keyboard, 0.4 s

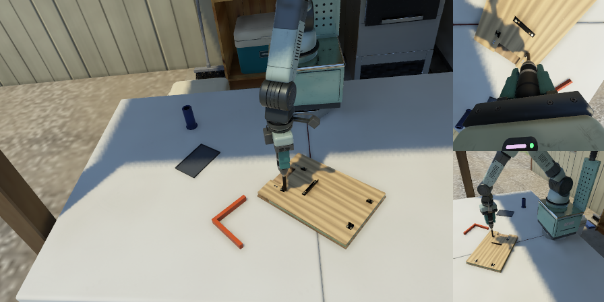R 42 732 745, 0 100 0, 7 0 -100, 36. Camera 1654, -11 67 74, 99 16 0

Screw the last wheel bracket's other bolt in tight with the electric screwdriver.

> x36
